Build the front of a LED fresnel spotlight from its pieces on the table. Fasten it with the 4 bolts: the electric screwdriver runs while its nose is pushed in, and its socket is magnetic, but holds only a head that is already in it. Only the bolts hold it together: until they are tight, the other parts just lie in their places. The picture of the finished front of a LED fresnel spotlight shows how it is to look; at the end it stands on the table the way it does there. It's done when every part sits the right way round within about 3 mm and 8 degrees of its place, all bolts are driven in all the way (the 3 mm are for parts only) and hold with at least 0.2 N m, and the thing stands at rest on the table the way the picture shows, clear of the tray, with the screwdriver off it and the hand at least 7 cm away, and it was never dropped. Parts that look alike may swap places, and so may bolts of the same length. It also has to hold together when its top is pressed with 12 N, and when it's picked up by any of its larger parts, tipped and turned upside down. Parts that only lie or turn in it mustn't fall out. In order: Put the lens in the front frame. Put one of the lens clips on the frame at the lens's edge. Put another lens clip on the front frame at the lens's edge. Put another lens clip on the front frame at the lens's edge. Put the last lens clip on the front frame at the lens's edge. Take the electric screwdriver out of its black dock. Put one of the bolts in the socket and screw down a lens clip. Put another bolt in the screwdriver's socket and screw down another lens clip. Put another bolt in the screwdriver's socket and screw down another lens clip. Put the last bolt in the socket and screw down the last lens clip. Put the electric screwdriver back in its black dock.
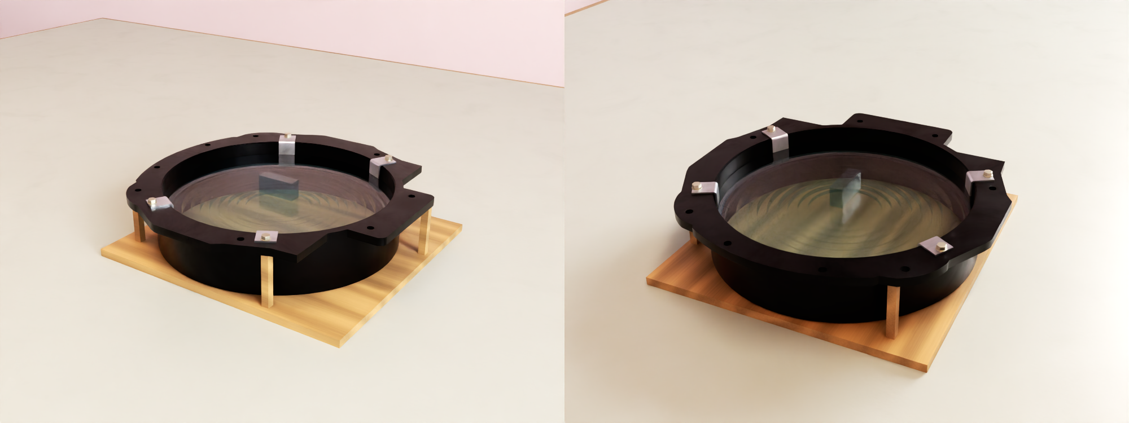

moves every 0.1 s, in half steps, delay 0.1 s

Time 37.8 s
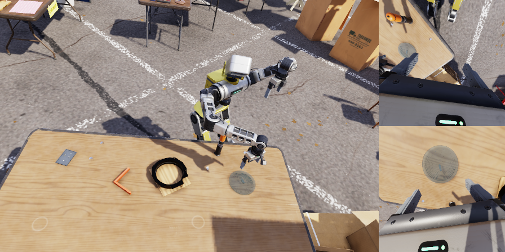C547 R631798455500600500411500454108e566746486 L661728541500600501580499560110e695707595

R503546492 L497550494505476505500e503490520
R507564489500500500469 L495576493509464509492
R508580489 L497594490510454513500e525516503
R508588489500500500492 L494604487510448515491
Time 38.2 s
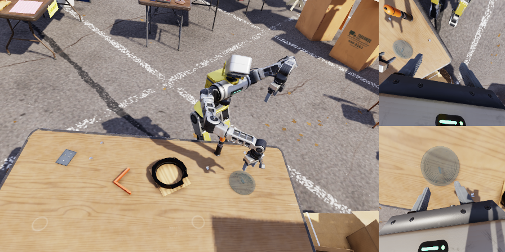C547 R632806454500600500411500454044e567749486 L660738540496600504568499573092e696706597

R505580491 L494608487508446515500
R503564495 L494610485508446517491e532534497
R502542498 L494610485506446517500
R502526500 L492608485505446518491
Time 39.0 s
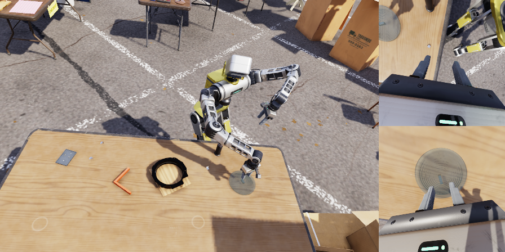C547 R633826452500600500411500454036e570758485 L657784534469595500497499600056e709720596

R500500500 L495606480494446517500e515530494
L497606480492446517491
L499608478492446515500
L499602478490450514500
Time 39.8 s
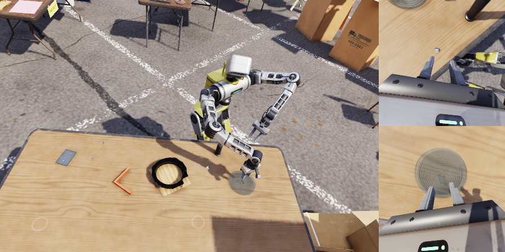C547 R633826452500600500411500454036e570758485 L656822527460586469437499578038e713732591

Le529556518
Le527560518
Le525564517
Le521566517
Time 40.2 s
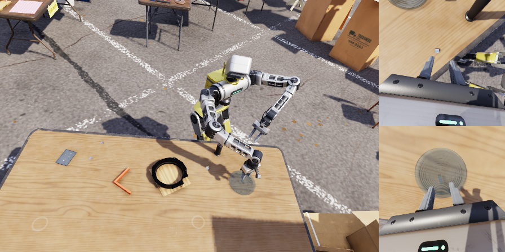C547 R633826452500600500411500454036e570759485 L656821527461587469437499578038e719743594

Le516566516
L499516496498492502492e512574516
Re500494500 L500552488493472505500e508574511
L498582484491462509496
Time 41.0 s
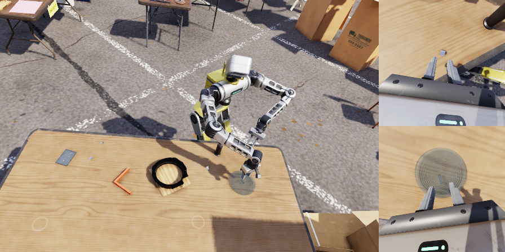C547 R633826452500600500411500454036e570758485 L655838523465582454420500560026e722771598

L495508497500500500500
L498502500
hold
hold
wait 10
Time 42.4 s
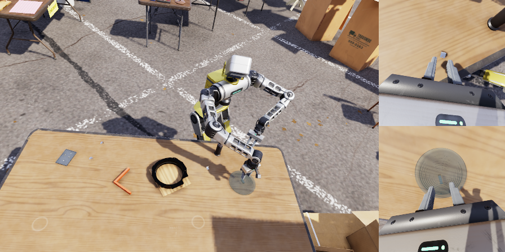C547 R633826452500600500411500454036e570758485 L654841522466582454419500559026e721774596

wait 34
R500500500500500500503
R500508502
R500518502500500500494
R501536504
R503552504500498500500
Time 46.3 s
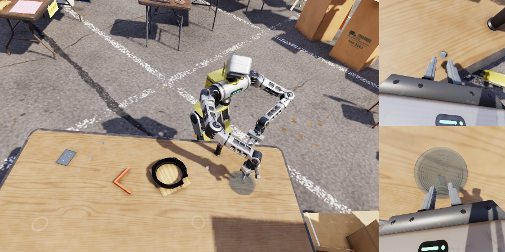C547 R633829452500600500411500454030e571759485 L654841522466582454419500559026e721774596

R503556506
R503546504
R500534502
R500528500498500498503
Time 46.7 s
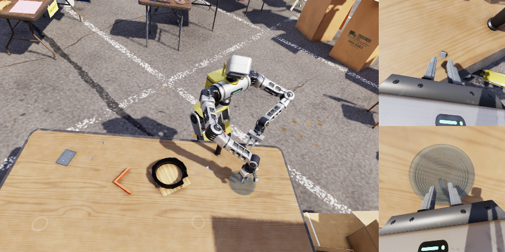C547 R634839453500600500412500453030e572764485 L654841522466582454419500559026e721774596

R500524500
R500520502500500500495
R500512502
R500504500
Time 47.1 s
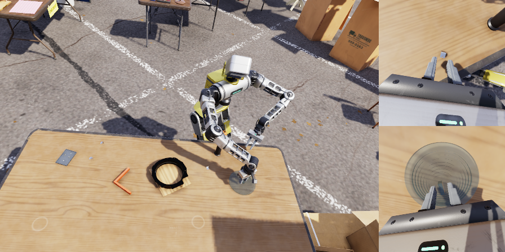C547 R634844453500600500412500453028e573766486 L654841522466582454419500559026e721774596

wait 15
R500500498500500500472
hold
hold
hold
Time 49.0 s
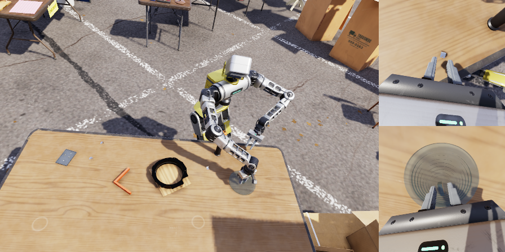C547 R633844453500600500412500453028e573767486 L654841522466582454419500559026e721774596

hold
hold
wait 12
R500492500
R500478498
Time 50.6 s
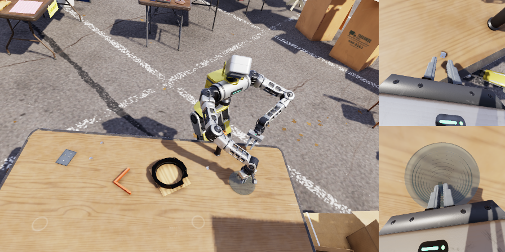C547 R634844453500600500412500453009e573767486 L654841522466582454419500559026e721774596

R494450499
R484420500
R456420502
R426436502
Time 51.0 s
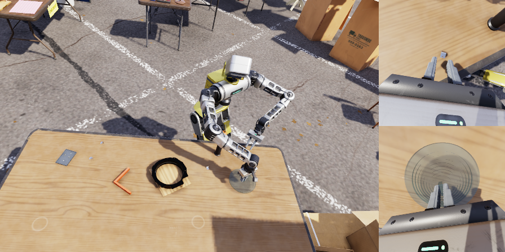C547 R632836453500600500412500453009e570762485 L654841522466582454419500559026e721774596

R404460504
R398476504500498500500
R398486506 L500500500
R398490506
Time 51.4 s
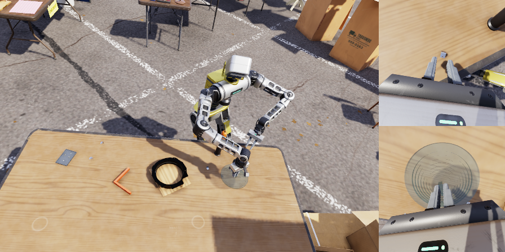C547 R616827453500600500412500453009e550758487 L654841522466582454419500559026e721774596

R396492505e413496530
R395494503
R396494505
R396496507
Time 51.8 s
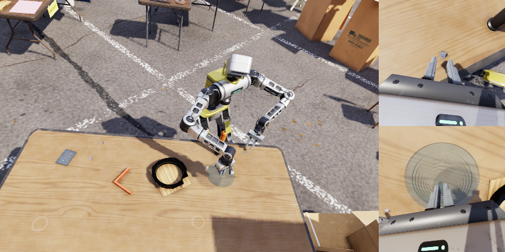C547 R591826454501600499412500452009e531757493 L654840522466582454419500559026e721773596

R396492505
R393490503
R393490503500498500500
R396490505e445516554
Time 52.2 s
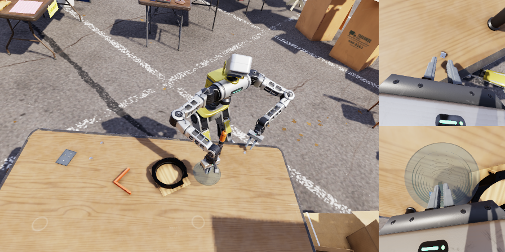C547 R569825455501600500412500452009e516759504 L654841522466582454419500559026e721773596

R396492505
R398492504
R398492504e465512549
R398494504
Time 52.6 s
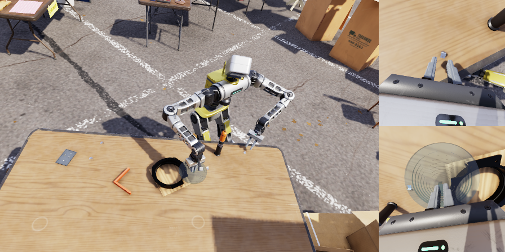C547 R549824456501600499413500451009e505761515 L654841521466582454419500559026e721774596

R398492504
R398490504e479510537
R408494503 Le498496498
R424500503e491508521
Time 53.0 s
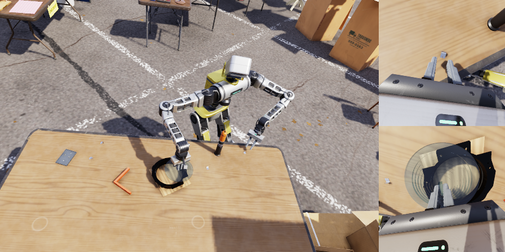C547 R525823457501600500413500451009e499763525 L654841522466582454419500559026e721774596

R454508503
R482516503
R498510500500498502500
hold
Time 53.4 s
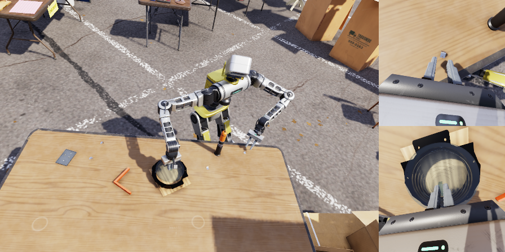C547 R514826458501600500413500451009e498765528 L654841522466582454419500559026e721774596

R500496500500500500500
hold
hold
hold
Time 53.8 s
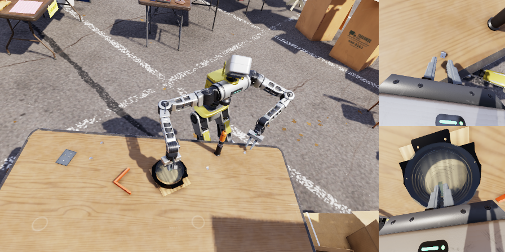C547 R514827458500600500413500451009e498764528 L654841522466582454419500559026e721774596

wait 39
R500498500496500499500
R502500502491500495500
R501502504487500492500
R501504504485498492500
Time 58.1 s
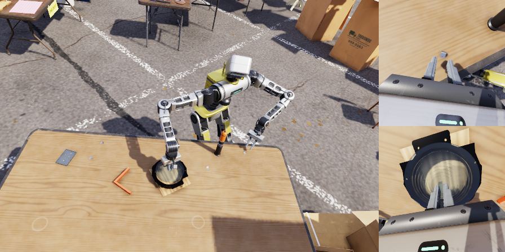C547 R514827458502600497413500451009e497765530 L654841522466582454419500559026e721774596

R501504504487498492500
R503504504489500493500
R500506502
R500506500498500498500
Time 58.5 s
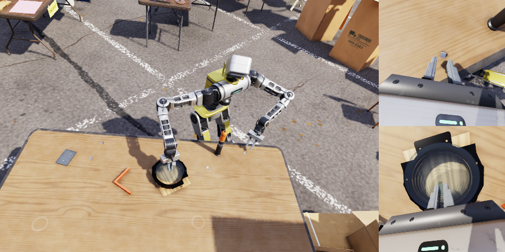C547 R514829458508599486413500450009e495766536 L654841522466582454419500559026e721774596

R498504502
R499502504
R497502507
R497502507
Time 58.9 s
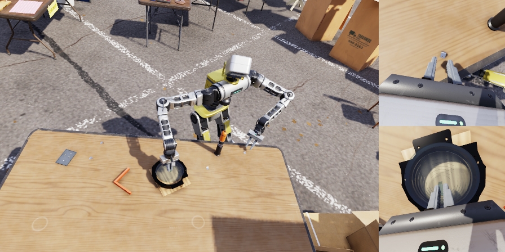C547 R513831459508599486413500450009e495767536 L654841522466582454419500559026e721774596

R499502504
R499506504502500502500
R499510504505500503500
R499510504507500503500
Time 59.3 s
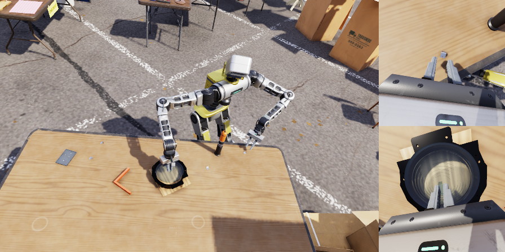C547 R513833459508599487413500450009e495766536 L654841522466582454419500559026e721774596

R499508504507500505500
R499508504509500505500
R498510502509500505500
R500508502511500507500
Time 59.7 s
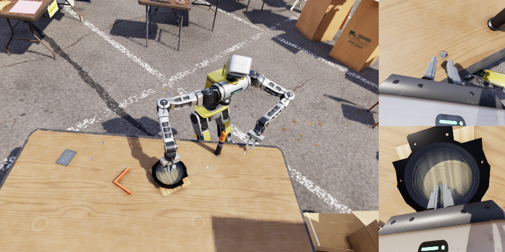C547 R513835459505600491414500450009e496766533 L654841522466582454419500559026e721774596

R500508500511500507500
R500506500509500505500
R500504500507500503500
R500504500
